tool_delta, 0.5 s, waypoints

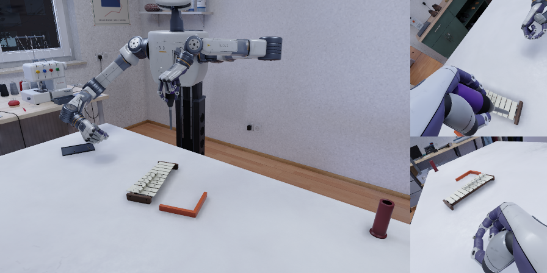R -442 525 1252, 78 58 23, 28 0 -96, 0, tips 18 39 106, 19 51 108, 7 45 63, -10 43 56, -22 41 51. L -140 304 1149, 1 100 -1, 86 -1 51, 27, tips 15 -23 124, 24 -65 125, 6 -65 125, -10 -44 56, -22 -42 51. Base. Camera 617, 0 38 93, 100 -1 0

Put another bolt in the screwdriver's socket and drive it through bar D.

R542537514487538506500t503518488i504483487m500500500r500500500l500500500 L559445493501500516485t504465487i497515495m499513495r500500500l500500501 B500500500
